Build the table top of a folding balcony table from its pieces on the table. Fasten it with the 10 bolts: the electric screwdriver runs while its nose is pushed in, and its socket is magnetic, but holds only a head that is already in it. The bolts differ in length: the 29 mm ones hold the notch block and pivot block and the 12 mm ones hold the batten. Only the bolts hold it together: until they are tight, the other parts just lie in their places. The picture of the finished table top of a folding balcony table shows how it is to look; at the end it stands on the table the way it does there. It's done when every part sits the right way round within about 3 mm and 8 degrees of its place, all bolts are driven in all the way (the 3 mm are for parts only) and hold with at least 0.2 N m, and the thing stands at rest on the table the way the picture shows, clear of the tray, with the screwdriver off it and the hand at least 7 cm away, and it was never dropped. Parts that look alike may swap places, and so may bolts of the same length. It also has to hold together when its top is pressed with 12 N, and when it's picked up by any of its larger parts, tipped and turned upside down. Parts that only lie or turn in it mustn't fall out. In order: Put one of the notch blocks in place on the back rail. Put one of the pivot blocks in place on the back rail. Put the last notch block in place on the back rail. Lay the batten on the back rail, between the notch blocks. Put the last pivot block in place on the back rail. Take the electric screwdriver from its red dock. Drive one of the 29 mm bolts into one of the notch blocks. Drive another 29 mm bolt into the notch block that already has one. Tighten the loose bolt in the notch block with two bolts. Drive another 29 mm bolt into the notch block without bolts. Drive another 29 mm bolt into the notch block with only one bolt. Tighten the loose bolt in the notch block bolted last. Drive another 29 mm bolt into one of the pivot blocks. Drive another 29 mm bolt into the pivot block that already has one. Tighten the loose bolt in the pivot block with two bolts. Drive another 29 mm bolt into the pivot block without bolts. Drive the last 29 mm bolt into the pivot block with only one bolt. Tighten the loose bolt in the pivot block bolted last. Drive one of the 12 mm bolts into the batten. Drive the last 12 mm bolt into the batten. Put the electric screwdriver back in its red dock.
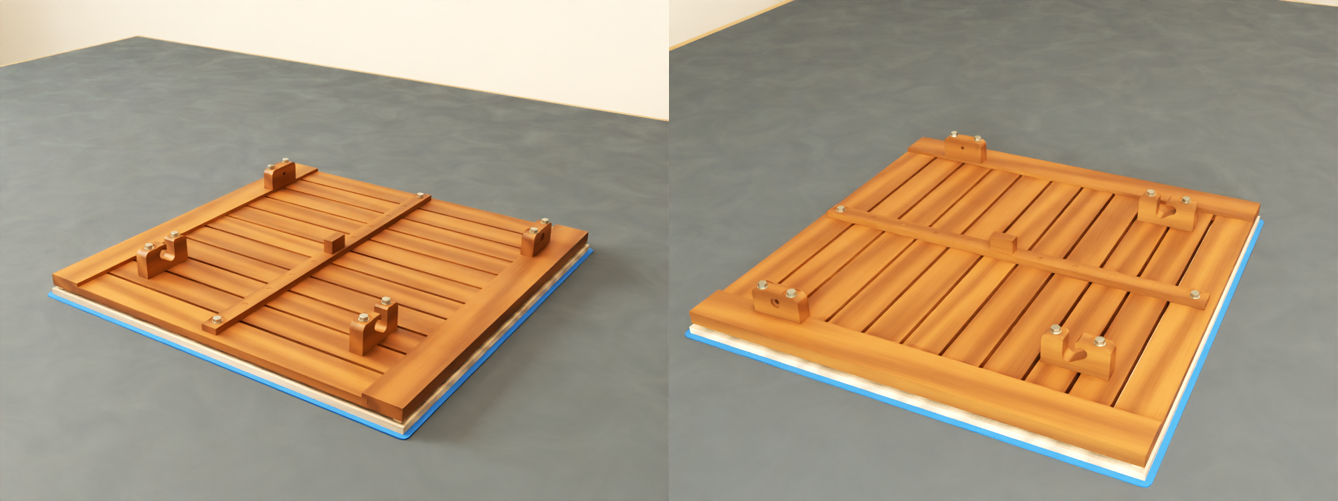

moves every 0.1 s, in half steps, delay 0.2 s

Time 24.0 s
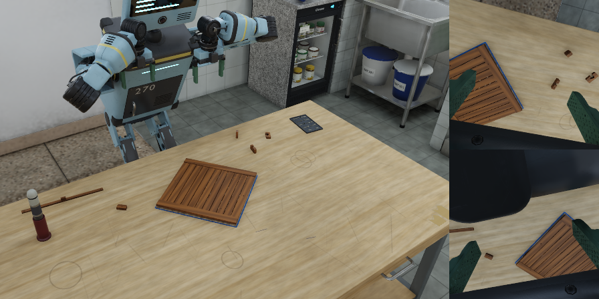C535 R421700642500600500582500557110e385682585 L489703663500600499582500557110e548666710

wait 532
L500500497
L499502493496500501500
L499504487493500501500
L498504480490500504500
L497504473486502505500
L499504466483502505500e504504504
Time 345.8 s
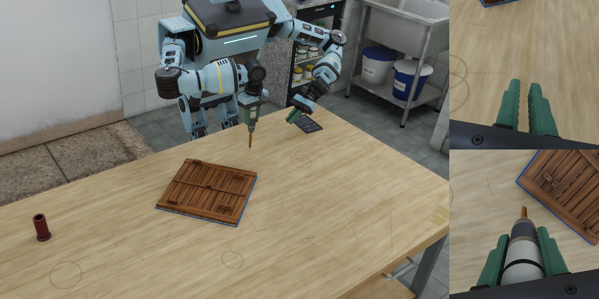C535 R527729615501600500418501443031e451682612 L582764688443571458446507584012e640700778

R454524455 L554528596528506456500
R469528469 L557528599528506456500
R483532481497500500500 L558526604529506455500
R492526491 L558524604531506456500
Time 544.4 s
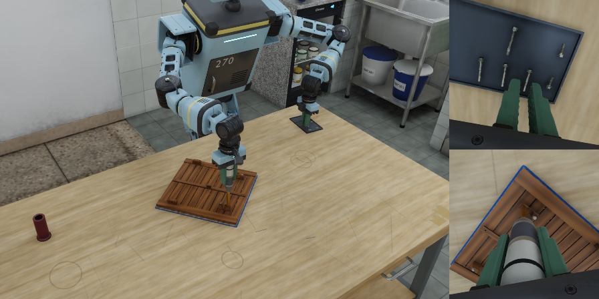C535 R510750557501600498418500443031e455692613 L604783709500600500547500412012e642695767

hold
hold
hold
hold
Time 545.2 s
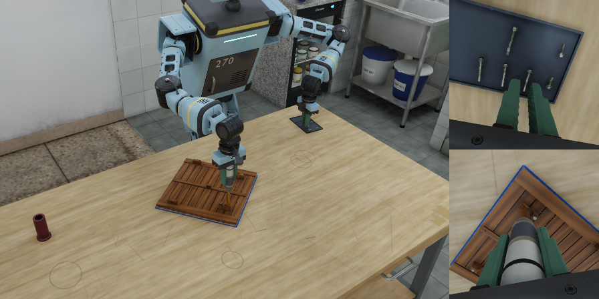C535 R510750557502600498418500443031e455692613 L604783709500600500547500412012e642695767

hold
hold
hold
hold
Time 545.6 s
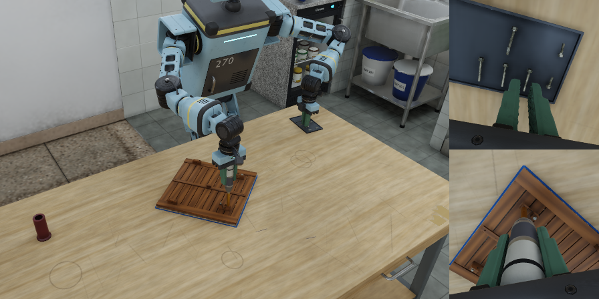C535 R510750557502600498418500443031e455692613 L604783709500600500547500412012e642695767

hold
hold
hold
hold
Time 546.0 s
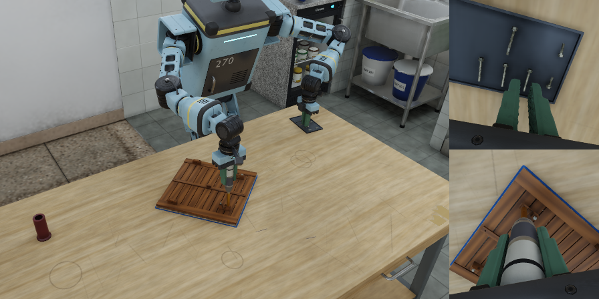C535 R510750557502600498418500443031e455692613 L604783709500600500547500412012e642695767

hold
hold
hold
hold
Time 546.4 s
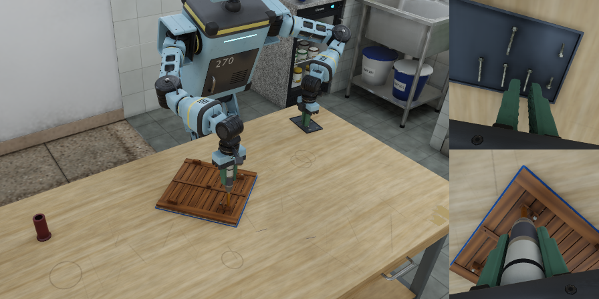C535 R510750557502600498418500443031e455692613 L604783709500600500547500412012e642695767

hold
hold
hold
hold
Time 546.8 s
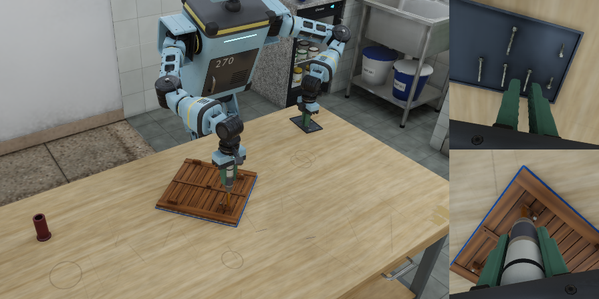C535 R510750557502600498418500443031e455692613 L604783709500600500547500412012e642695767

hold
hold
L501504499
L504506499500502500500
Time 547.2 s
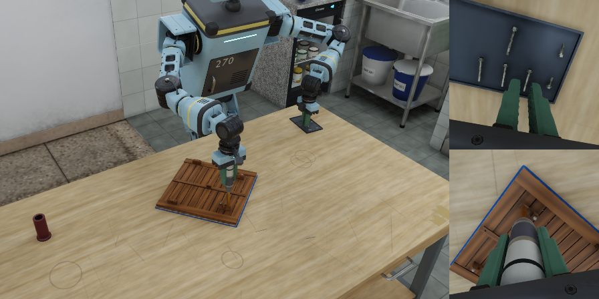C535 R510750557502600498418500443031e455692613 L604783709500600500547500412012e642695767

L506506500
L506504500500502500500
L504506502
L503506500
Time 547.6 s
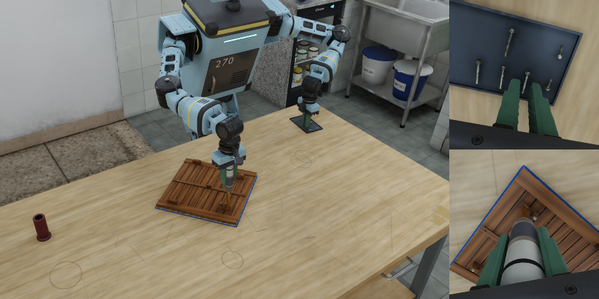C535 R510750557502600498418500443031e455692613 L605784709500600500546500411012e642695767

L503506500
L501506499
L500506500
L500504500
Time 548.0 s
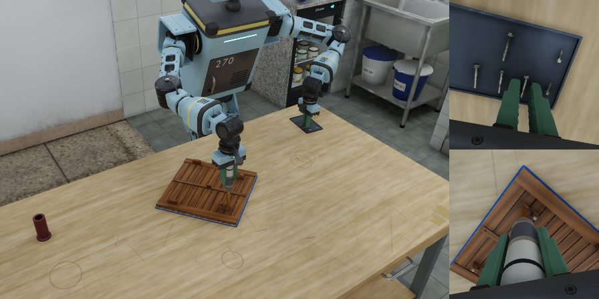C535 R510750557502600498418500443031e455692613 L606785709500600500546500411012e642695767

L500504500
L499506499
L499506499
L500506497
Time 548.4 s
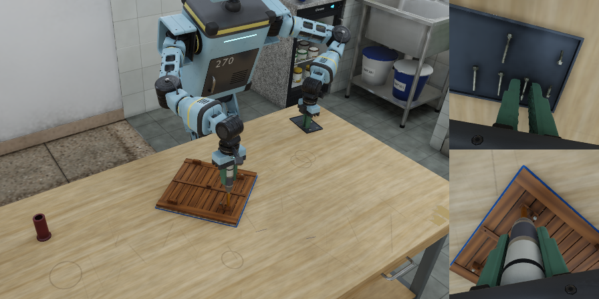C535 R510750557502600498418500443031e455692613 L606786709500600500546500411012e642696767

L500506497
R500500500500500500500 L500500500
hold
hold
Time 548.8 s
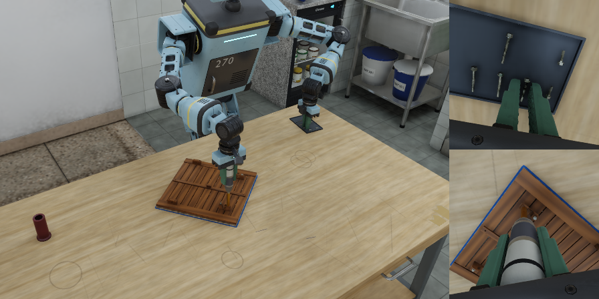C535 R510750557502600498418500443031e455692613 L606787709500600500546500411012e642696767

L500500497
hold
hold
hold
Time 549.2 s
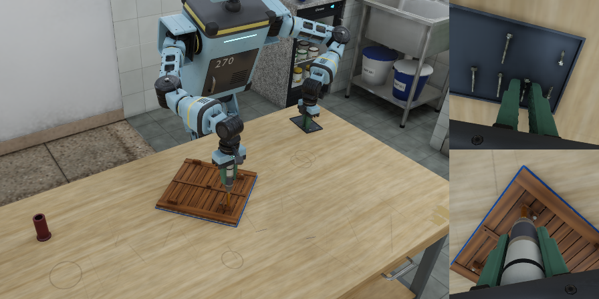C535 R510749557502600498418500443031e455692613 L606787709500600500546500411012e642696767

hold
hold
hold
R500508500
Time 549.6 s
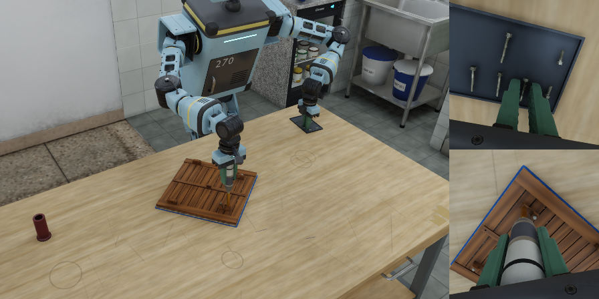C535 R510749557502600498418500443031e455692613 L606787709500600500546500411012e642696767

R500512500
R500514500
hold
hold
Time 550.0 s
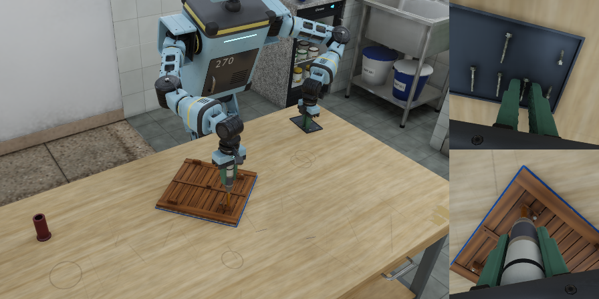C535 R510750557502600498418500443031e455692613 L606787709500600500546500411012e642696767

hold
hold
hold
hold
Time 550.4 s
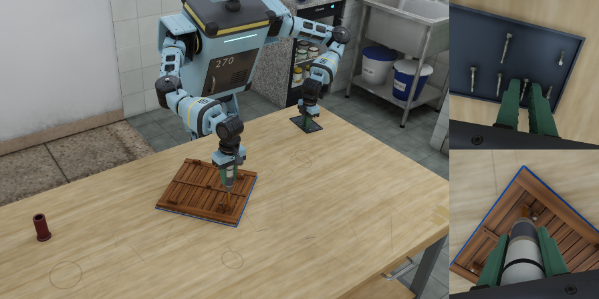C535 R510750557501600498418500443031e455692613 L606787709500600500546500411012e642696767

hold
hold
hold
hold
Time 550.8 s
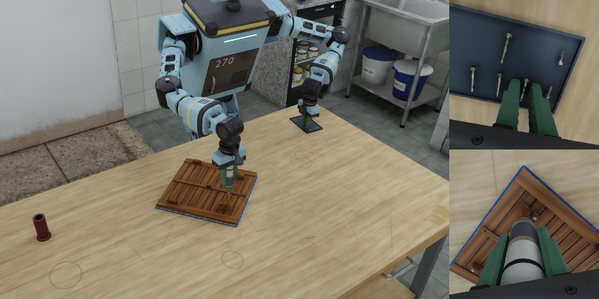C535 R510750557501600498418500443031e455692613 L606787709500600500546500411012e642696767

hold
hold
hold
L500500500500500500488
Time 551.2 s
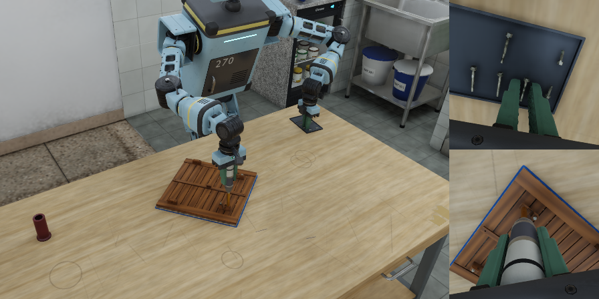C535 R510750557501600498418500443031e455692613 L606787709500600500546500411012e642696767

R500506500
R500504500
R500502500
R500500500
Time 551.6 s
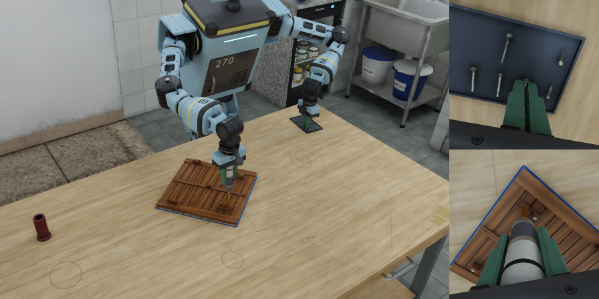C535 R510750557501600498418500443031e455692613 L606787709500600500546500411002e642696767

R499496499
R499494499
R499490499
R500484500
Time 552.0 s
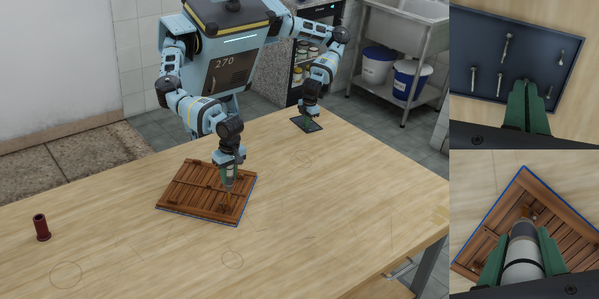C535 R510749557502600499418501443031e455692613 L606787709500600500546500411002e642696767

R501480499
R501488499
hold
R500498500
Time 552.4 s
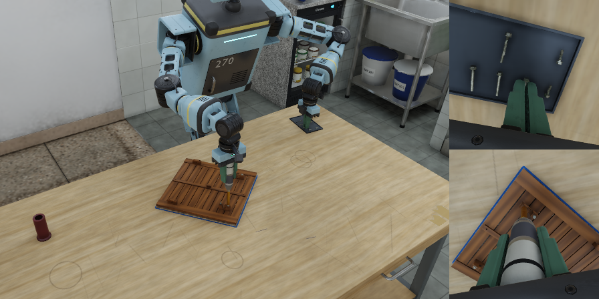C535 R510746556502600498418500443031e455691613 L606786709500600500546500411002e642696767

hold
hold
hold
hold
hold
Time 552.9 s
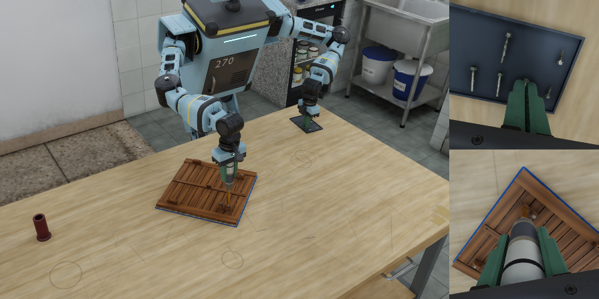C535 R510746556502600498418500443031e455691613 L606787709500600500546500411002e642696767

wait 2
R499498501
R494498503
R491498502
R490498504
R493498504
R493500504
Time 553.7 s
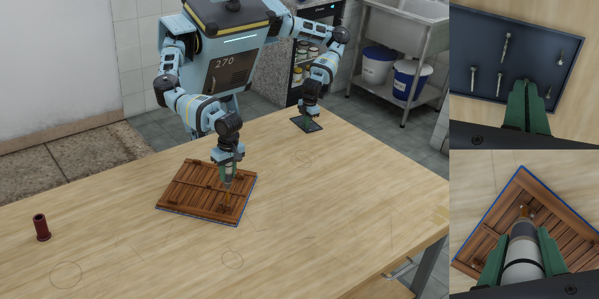C535 R509746557502600498418500443031e453691613 L606787709500600500546500411002e642696767

R493500504
R490500504
R490500504
R490500504
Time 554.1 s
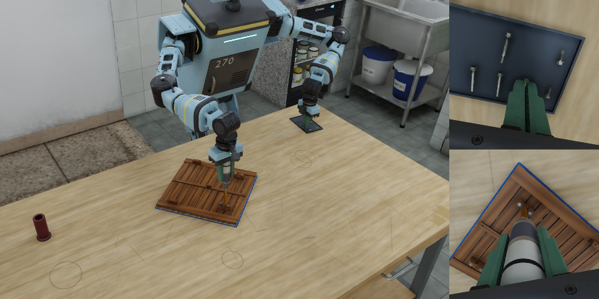C535 R507746558502600498418500443031e450691613 L606787709500600500546500411002e642696767

R491500502
R491498502
R493500504
R493502501
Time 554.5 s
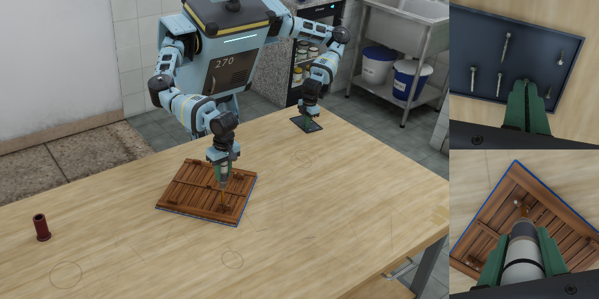C535 R505747558502600498418500443031e448691613 L606787709500600500546500411002e642696767

R496504501
hold
R500500503
R498498504
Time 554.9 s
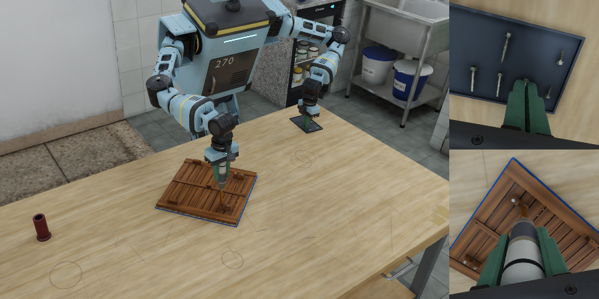C535 R504748558502600499418500443031e447691613 L606787709500600500546500411002e642696767

hold
R497500500
hold
R499502499
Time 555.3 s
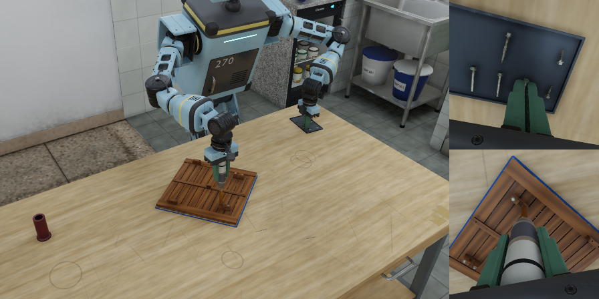C535 R503748559502600498418500443031e446692613 L606787709500600500546500411002e642696767

hold
hold
R501502499
R503502500
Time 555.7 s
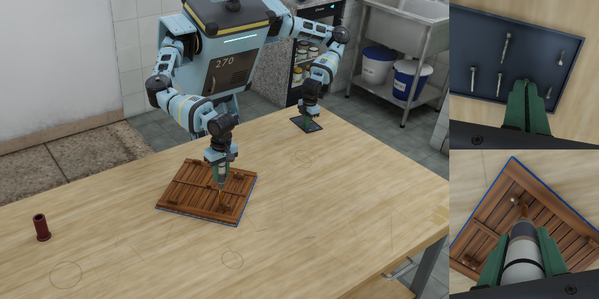C535 R503748559502600498418501443031e446692613 L606787709500600500546500411002e642696767

hold
R500504500
hold
R499506501
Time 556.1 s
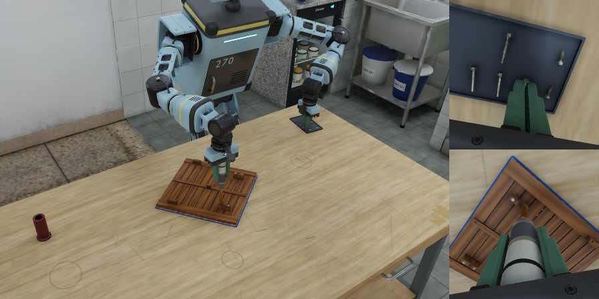C535 R504748559501600499418500443031e447692613 L606787709500600500546500411002e642696767

R499504501
R500506500
R500508500
hold
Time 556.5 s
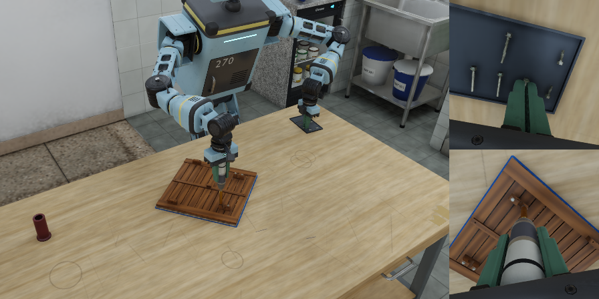C535 R503749559502600498418500443031e446692613 L606787709500600500546500411002e642696767

R500508500
R499508499
R500510500
R500512500
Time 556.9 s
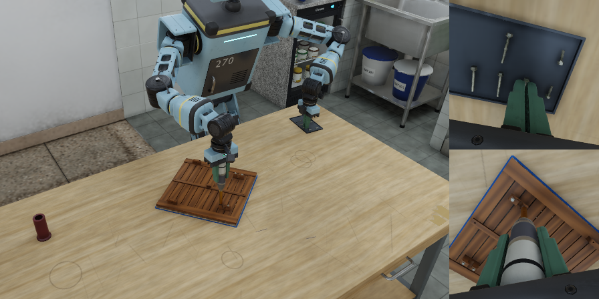C535 R503749559502600499418501443031e447692613 L606787709500600500546500411002e642696767

hold
R500510500
hold
R501510501
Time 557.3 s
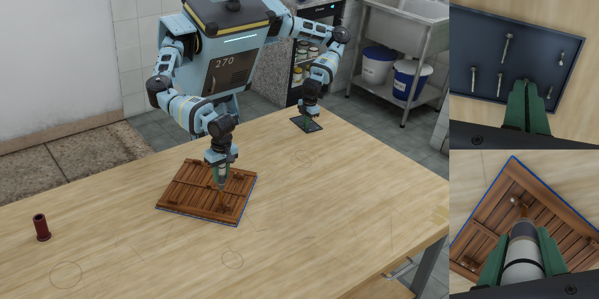C535 R504750559502600498418500443031e447692613 L606787709500600500546500411002e642696767

hold
R501510501
hold
R499510501
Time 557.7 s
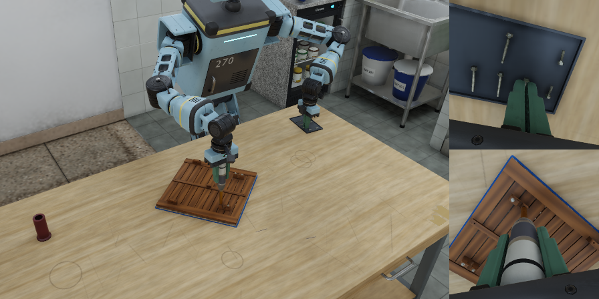C535 R504750559501600498418500443031e447692613 L606787709500600500546500411002e642696767

hold
R500510503
hold
hold
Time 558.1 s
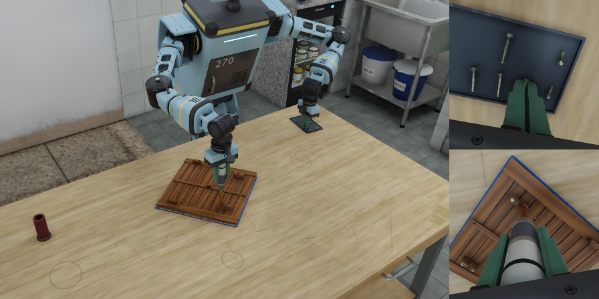C535 R504750559501600498418500443031e446693613 L606787709500600500546500411002e642696767

hold
hold
hold
hold
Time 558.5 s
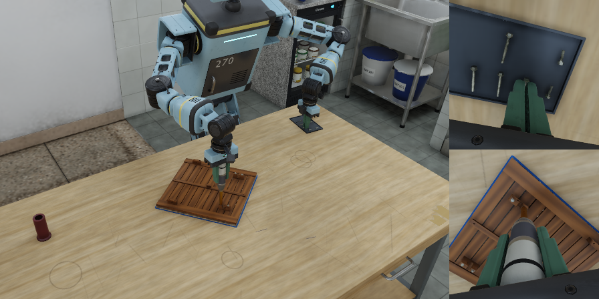C535 R504750559501600497418500442031e446693613 L606787709500600500546500411002e642696767

hold
hold
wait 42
L499492499
R499506501 L499480499499502501500
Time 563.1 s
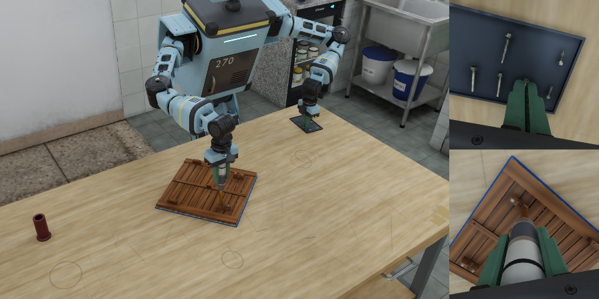C535 R504750559501600497418500443031e446693613 L606787709500600500546500411002e642696767

R499500501 L495468491496510504500
R499492501 L490460482494520508500
R501484501 L477462472488536513500
R501470501 L468466459479554519500
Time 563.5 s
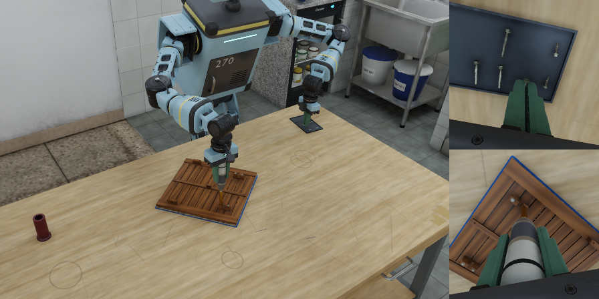C535 R504749559502600498418500443031e446692613 L604780707497600497539499408002e642694769

R504454507 L460474452472564520500e502488496
R506448516 L457482449466568519500
R515452532 L456486445462570518500
R527458548 L458488444458568513500
